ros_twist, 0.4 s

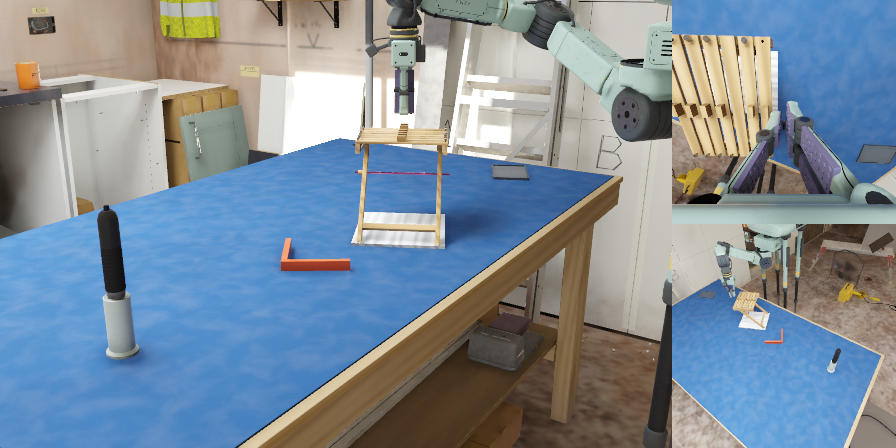R 726 111 251, -2 0 -100, 48 -88 0, 6. Base. Camera -122 1554 529, 56 -77 -32, -81 -58 -1

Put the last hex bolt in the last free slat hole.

twist: {linear: {x: 0.033, y: 0.166, z: -0.004}, angular: {x: 0.00, y: 0.00, z: -0.04}}
gripper: {position: 0.000}
cmd_vel: {linear: {x: 0.000, y: 0.000}, angular: {z: 0.000}}
